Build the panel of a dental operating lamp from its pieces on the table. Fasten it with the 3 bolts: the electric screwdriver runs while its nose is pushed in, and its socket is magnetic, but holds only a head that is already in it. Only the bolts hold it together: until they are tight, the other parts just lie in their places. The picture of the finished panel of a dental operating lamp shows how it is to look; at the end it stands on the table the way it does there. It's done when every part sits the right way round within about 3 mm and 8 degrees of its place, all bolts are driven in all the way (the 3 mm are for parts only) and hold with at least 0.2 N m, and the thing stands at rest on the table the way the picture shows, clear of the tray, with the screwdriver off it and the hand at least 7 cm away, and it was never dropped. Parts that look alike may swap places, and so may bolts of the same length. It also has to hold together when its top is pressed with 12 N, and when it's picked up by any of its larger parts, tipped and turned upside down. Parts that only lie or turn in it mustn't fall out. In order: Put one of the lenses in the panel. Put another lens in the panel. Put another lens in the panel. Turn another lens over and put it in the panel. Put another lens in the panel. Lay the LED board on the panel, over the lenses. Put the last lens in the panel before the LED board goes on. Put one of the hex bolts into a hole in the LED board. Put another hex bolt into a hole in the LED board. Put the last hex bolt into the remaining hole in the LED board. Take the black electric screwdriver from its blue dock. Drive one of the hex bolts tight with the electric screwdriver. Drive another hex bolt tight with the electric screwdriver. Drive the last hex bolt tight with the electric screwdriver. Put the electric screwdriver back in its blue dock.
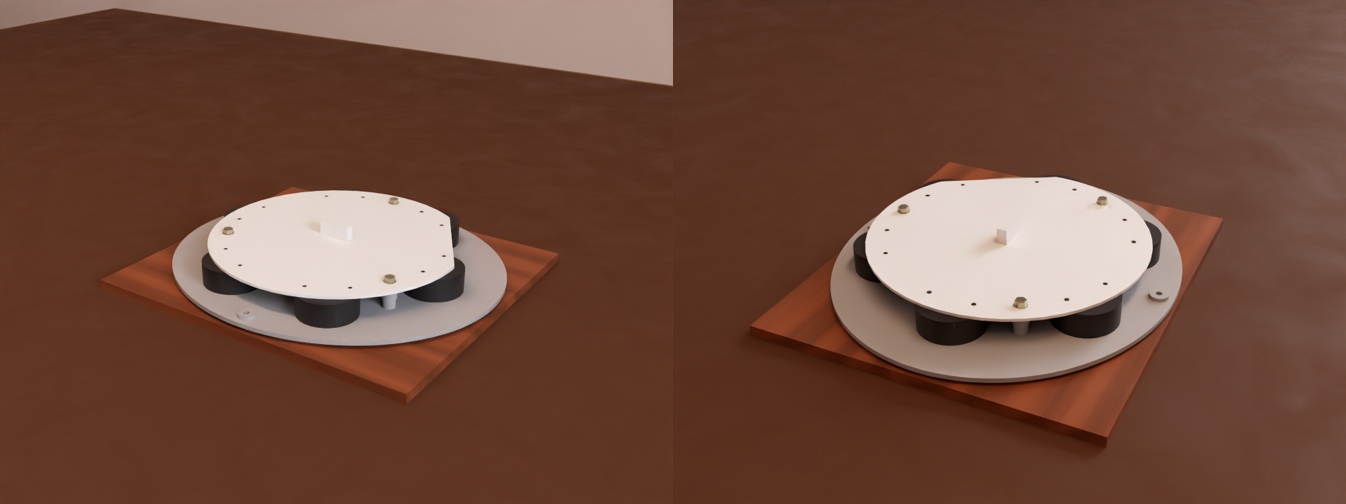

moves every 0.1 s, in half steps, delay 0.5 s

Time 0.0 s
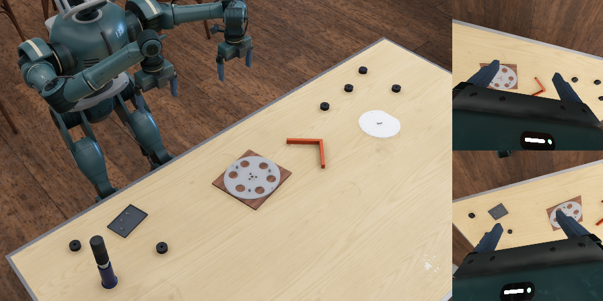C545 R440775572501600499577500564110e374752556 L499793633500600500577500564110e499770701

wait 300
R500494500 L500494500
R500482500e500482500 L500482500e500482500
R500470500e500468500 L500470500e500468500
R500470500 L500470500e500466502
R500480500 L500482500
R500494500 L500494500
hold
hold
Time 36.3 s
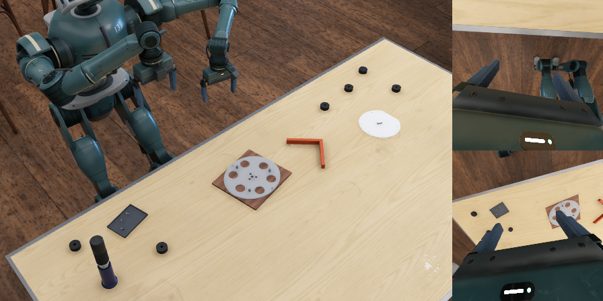C545 R440769572501600499577500564110e375746556 L485832649498600499413498451110e493769724

Re500496498
Le500506500
hold
B502503500
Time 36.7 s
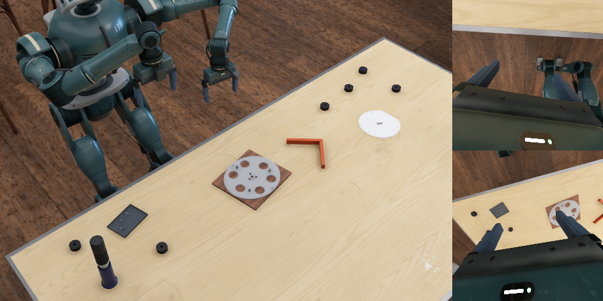C545 R440769572501600499577500564110e375746556 L486833650500600500413501451110e493769724

B505507500
B507511500
B509514500
B511518500
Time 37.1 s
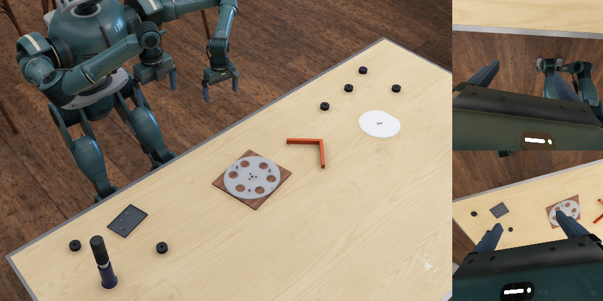C545 R440769572501600499577500564110e375746556 L486833650500600500413501451110e493769724

B513521500
B516524499
B518527499
B519529500
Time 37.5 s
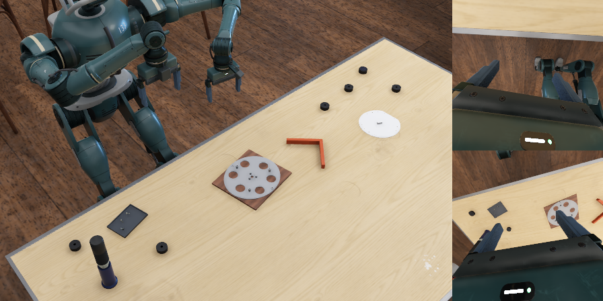C545 R443768573501600499577500564110e378746557 L490832650500600500413501451110e496770725

B520531500
B522534500
B523535499
B524536499
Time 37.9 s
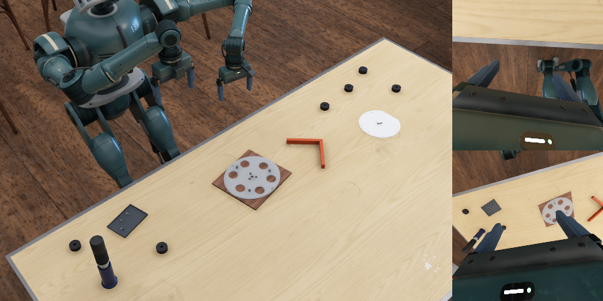C545 R455768574501600499577500564110e388746558 L502832651501600500413501451110e507770726

B524538499
B524539500
B525538500
B525538500
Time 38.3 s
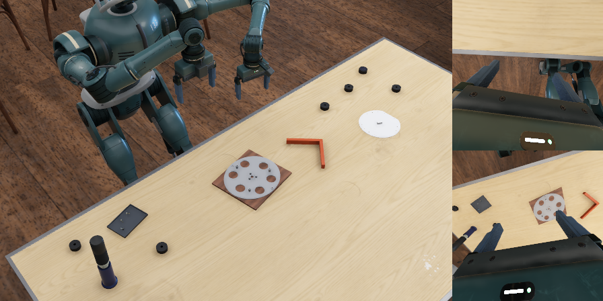C545 R472768576501600499577500564110e404746560 L519832653500600500413501451110e523770728

B525538499
B524537499
B523536500
B522535500
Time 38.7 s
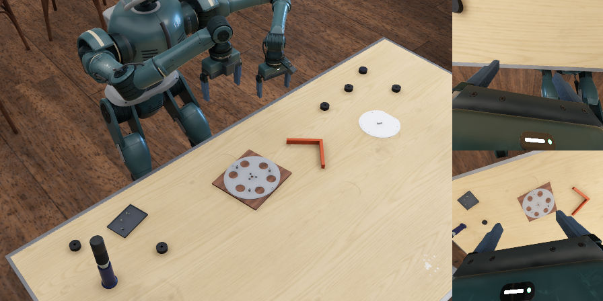C545 R489768578501600499577500564110e424746563 L536832655500600500413501451110e543770730

B521532500
B519529499
B518527499
B516524500
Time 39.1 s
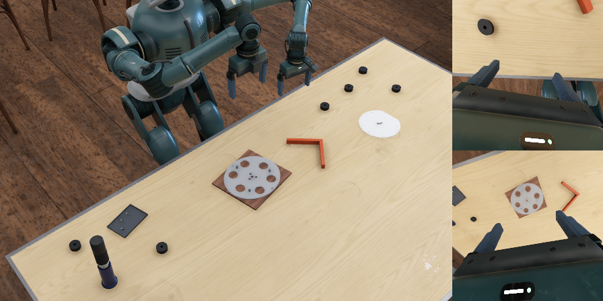C545 R511768580501600499577500564110e443746565 L558832657500600500413501451110e562770732

B514522500
B512519500
B510515500
B508512500
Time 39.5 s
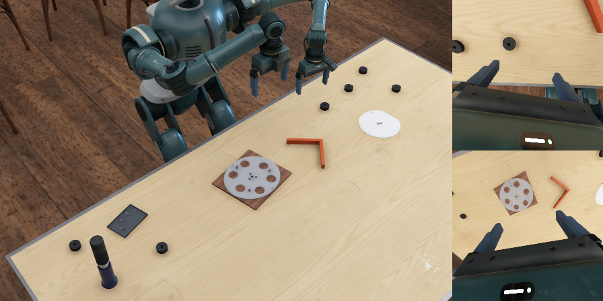C545 R528768582500600499577500564110e460746567 L574832659500600500413500451110e579770734

B505508500
hold
hold
hold
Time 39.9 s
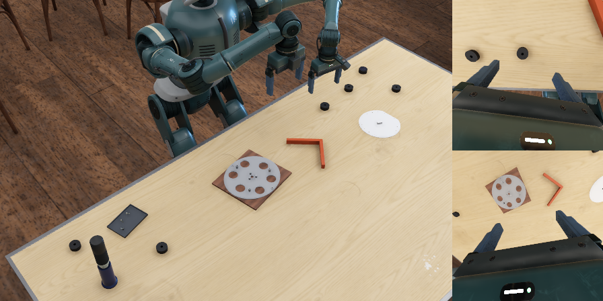C545 R538768583500600499577500564110e472746568 L585832660500600500413500451110e591770735

hold
hold
hold
hold
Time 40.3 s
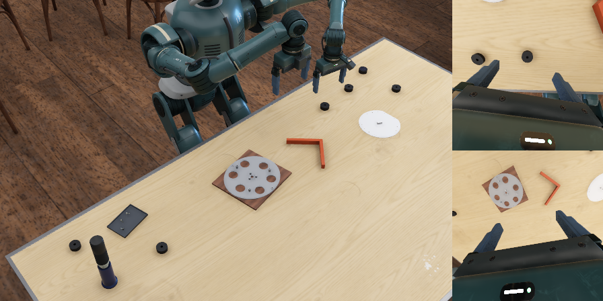C545 R542768584500600499577500564110e476746568 L588832661500600500413500451110e595770735

hold
hold
hold
hold
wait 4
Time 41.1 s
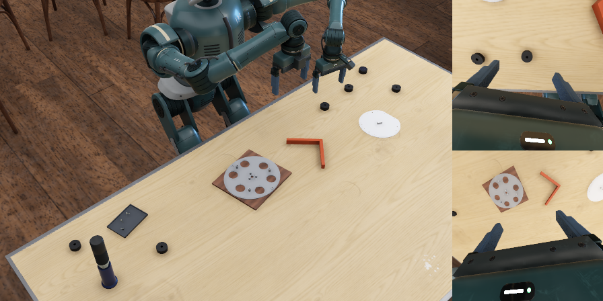C545 R541768584501600499577500564110e476746568 L588832660500600500413501451110e595770735

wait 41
L500506500500500500460
L500518500500500500460
L500538502500500500460
L498558502500500500460
L498572502500500500460
L498572502
L500566504
L500554502
L500540500
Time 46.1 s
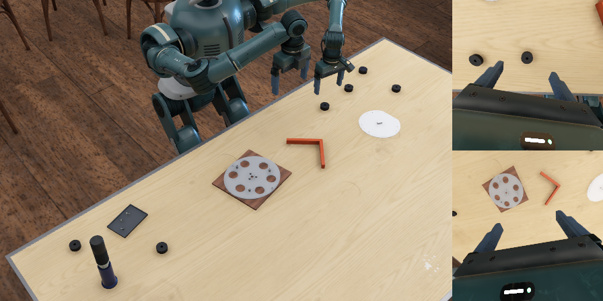C545 R541768584501600499577500564110e476746568 L588836661500600500413501451090e595771735

L500524500
L500514502
hold
hold
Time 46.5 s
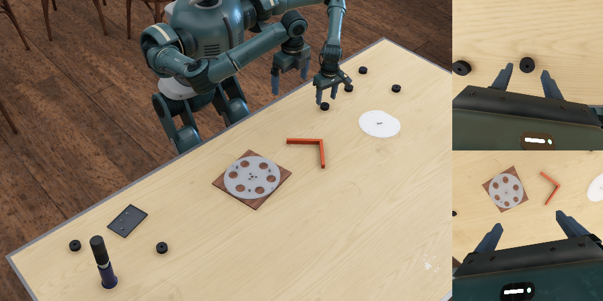C545 R541768584501600499577500564110e476746568 L588852661500600501413501451054e596774733

L500498500500500500460
L500498500500500500460
L500500500500500500460
L500500500500500500465
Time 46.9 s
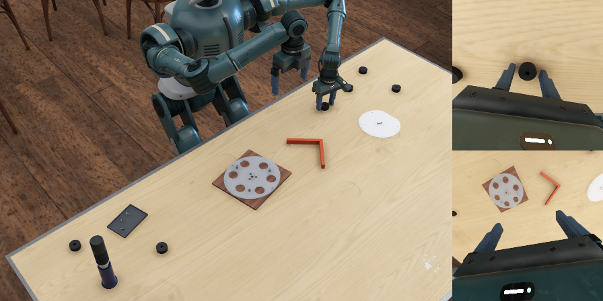C545 R541768584501600499577500564110e476746568 L588858661500600500413500451050e597776731

hold
hold
hold
hold
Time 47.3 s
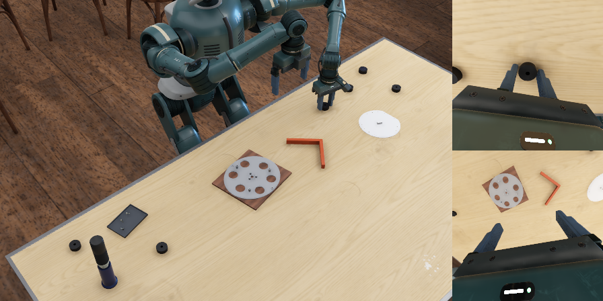C545 R541768584501600499577500564110e476746568 L588858661500600500413500451036e597776731

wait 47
R496504496500502500500 L500494500
R487508489500506500500e483498490 L500486500
R475516476500514500500e462492482 L500472498
R462526466500522500500e443486474 L498458496
R449534453500526500500e427484472 L491452489
R440538446500530500500e415480473 L484454478500502500500
R436544443500534500500e415492475 L468466461500504500500
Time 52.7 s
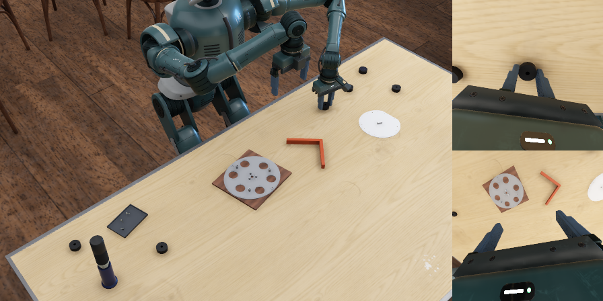C545 R541769583500600499578500563110e475747568 L588857661500600500413500451035e596776732

R434544443500534500500 L456480442500506500500
R434544443502534500500 L446492431502508500500e523502411
R434544443502534500500 L442498424500508500500
R434544443500534500500 L437500422500508500500
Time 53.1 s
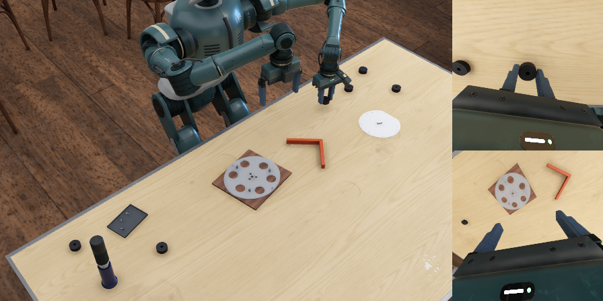C545 R531775575500600499587500549110e464744563 L587848660500600500413500451035e596774733

R434546443500534502500 L435500422500508502500e507508393
R437544442500534502500e438532499 L437498420498508500500
R436542443500534500500 L437498420498508500500
R436538443498534500500 L437498420500508500500
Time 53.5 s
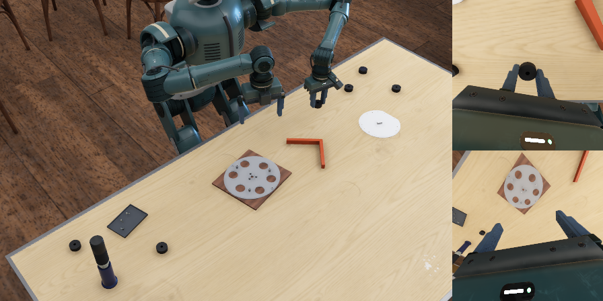C545 R517785562501600500597499524110e445745557 L577844647501600501410501456035e600774719

R436544443500534500500 L440502424500508500500
R436546443500534500500 L439502422498508500500
R434546443500534500500 L437502422498508500500
R433544441500534500500 L435500420498508500500
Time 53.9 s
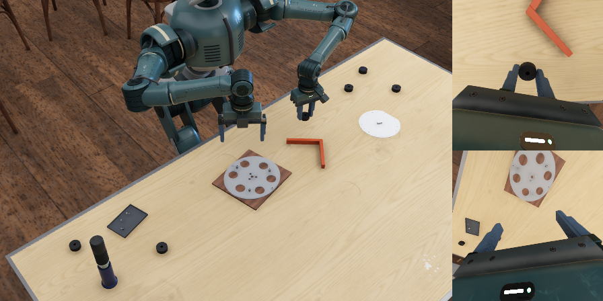C545 R503795550500600500600500498110e431752555 L563844629501600501408501462035e601776696

R433544441500534502500 L435500422500508500500
R436544443498534502500 L436500424500508500500
R435544441498534500500 L435500422498508500500
R436544443500534500500 L442504428498508500500
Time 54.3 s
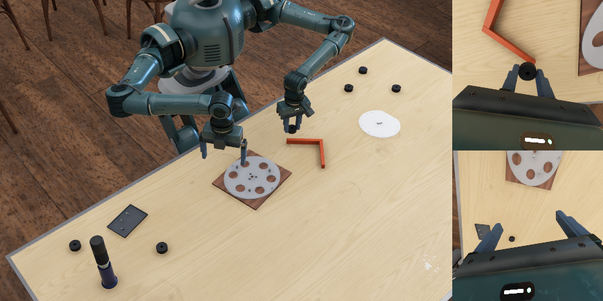C545 R490803539500600500597500475110e418758556 L551844614501600501406501466035e595778674

R434544443500534500500 L451510437498506500500
R440540448498530500500 L465518453498504500500
R447534455498528500500 L479524470498504500500
R460526466500522500500 L490524485
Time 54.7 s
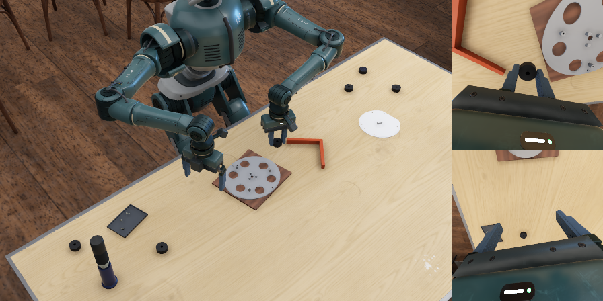C545 R474814524499600499586500448110e408763559 L535845595501600501404501473035e584780654

R475518476500514500500 L498518496
R489508487 L498510500
L500504500
hold
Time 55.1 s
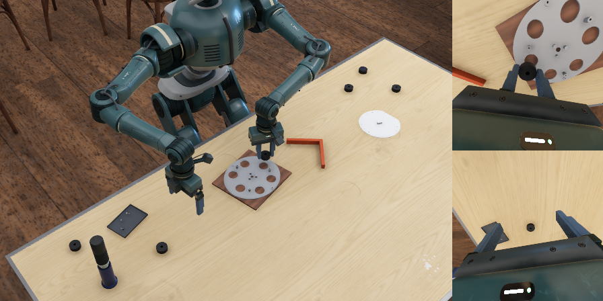C545 R461822514500600500572500431110e403766561 L525847584501600501403501477035e571782643

hold
R500500500
hold
hold
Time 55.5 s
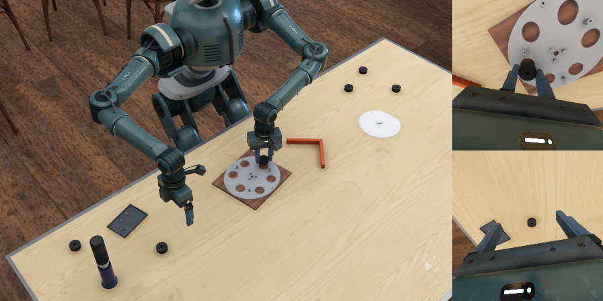C545 R455827508500600500564500423110e402768561 L524851582501600500403501478035e569784641

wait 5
L500502500
L500508500
L500516500
L500520500
L500520500
L500516500
L500512500
L500506500
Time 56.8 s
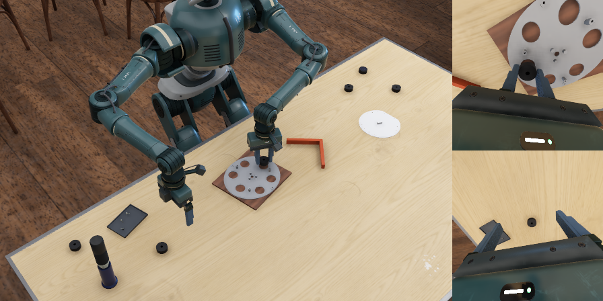C545 R455827508500600499564500423110e402768561 L524852582501600500403501478035e569784641

L500504500
hold
hold
hold
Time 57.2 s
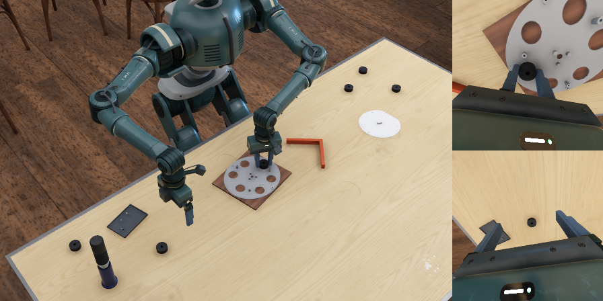C545 R455827508500600499564500423110e402768561 L524856582501600500403501478035e568786641

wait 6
L500504500500500500514
L500504500500500500507
hold
hold
hold
hold
hold
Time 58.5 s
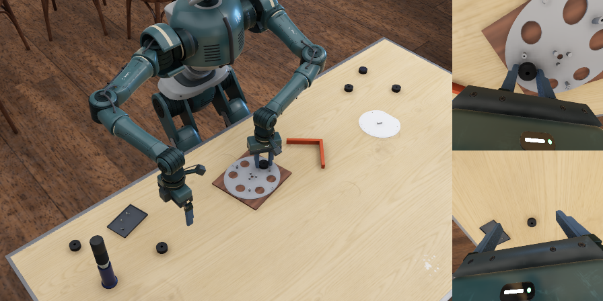C545 R455827508500600499564500423110e402768561 L524857582501600500402501478042e568787641

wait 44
L500494500
L500486500
L502472502
L504460504
L516458516
L528464533
L544476550
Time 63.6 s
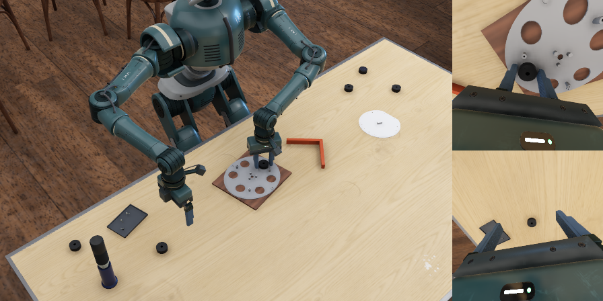C545 R455827508500600499564500423110e402768561 L524857582501600500402501478042e568787641

L553488565502500500522e560482554
L560496572502502500500
L564498574
L567500577
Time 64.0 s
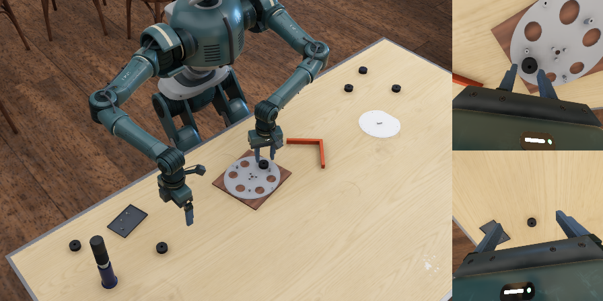C545 R455827508500600499564500423110e402768561 L525850583501600500403501478042e571783643

L569500579
L567500579500502500500
L565500578
L567498577502502500500
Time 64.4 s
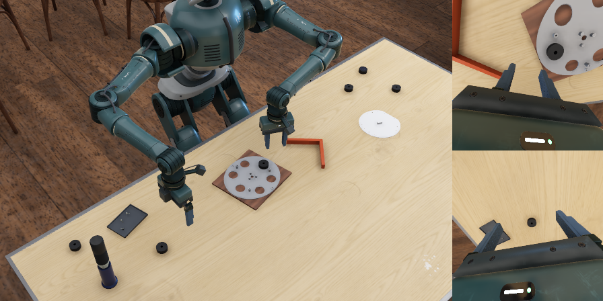C545 R455827508500600499564500423110e402768561 L537845597501600500402501478054e584779654

L567498577
L565498578
L565498578e511484603
L565500578502502500500
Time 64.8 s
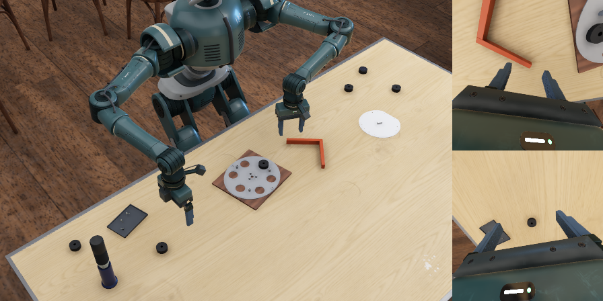C545 R455827508500600499564500423110e402768561 L549845611501600500402501479064e596778674

L565500578
L564500576500502500500
L566500575
L568500575
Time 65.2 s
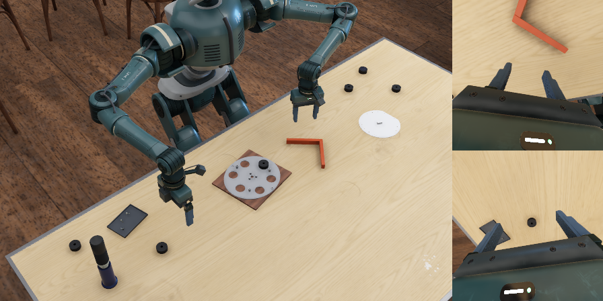C545 R455827508500600499564500423110e402768561 L564844629501600500402501480064e601776696

L569498577502502500500
L567498577
L565500578
L565502578
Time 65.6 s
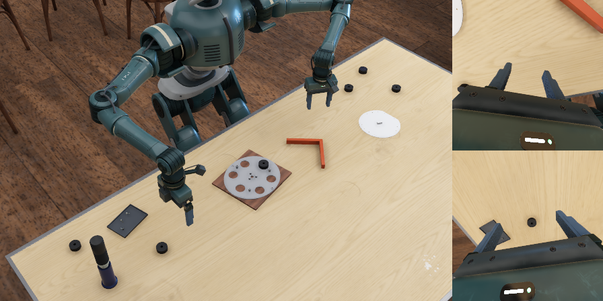C545 R455827508500600499564500423110e402768561 L580844648500600500402500481064e600774719

L564500576500502500500
L562504574
L553510567
L542518550
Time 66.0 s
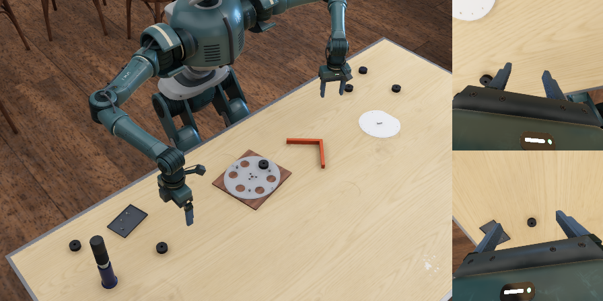C545 R455827508500600499564500423110e402768561 L593844662500600500402500483064e594772738

L530524533
L516522516
L507518505
L500512500
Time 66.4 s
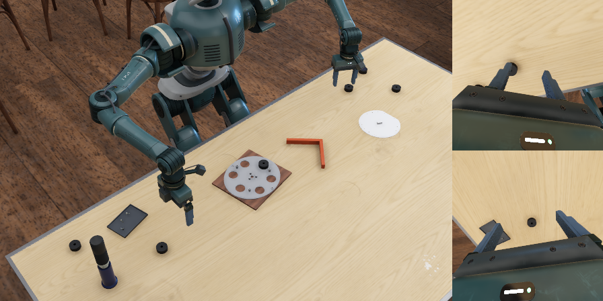C545 R455827508500600499564500423110e402768561 L609844681500600500401500483064e586770751

hold
hold
hold
hold
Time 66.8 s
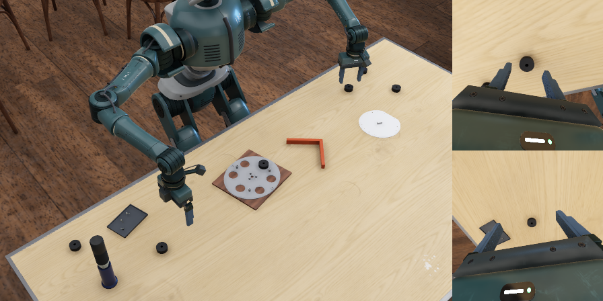C545 R455827508500600499564500423110e402768561 L616849689500600500401500484064e584770754

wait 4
L500502500500500500486
L500510500
L500520500
L500528500
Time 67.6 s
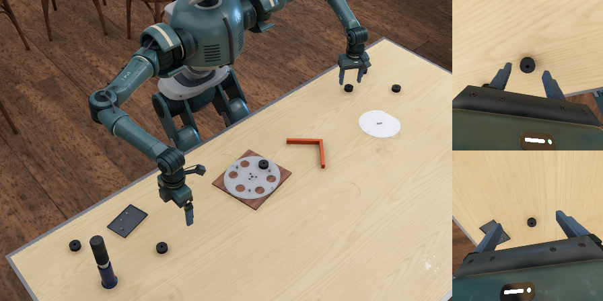C545 R455827508500600499564500423110e402768561 L616850689500600500401500483064e584770753

L500532500500502500500
L500526502
L500516500
hold
L500502500
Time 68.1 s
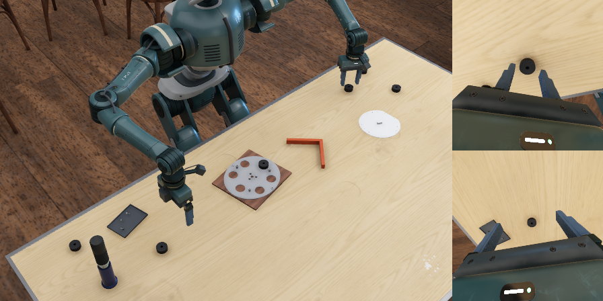C545 R455827508500600499564500423110e402768561 L615852689500600500401500483050e585770752

L500500500500500500460
L500500500500500500460
L500500500500500500460
L500500500500500500460
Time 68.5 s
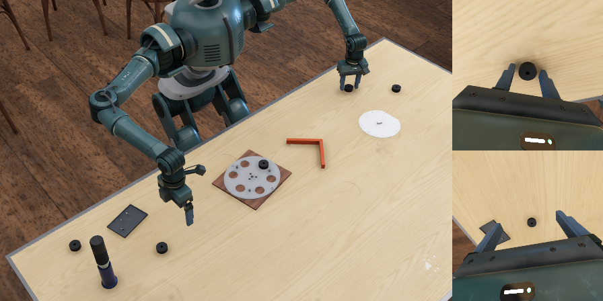C545 R455827508500600499564500423110e402768561 L615858689500600500401500484050e586771751

hold
hold
hold
hold
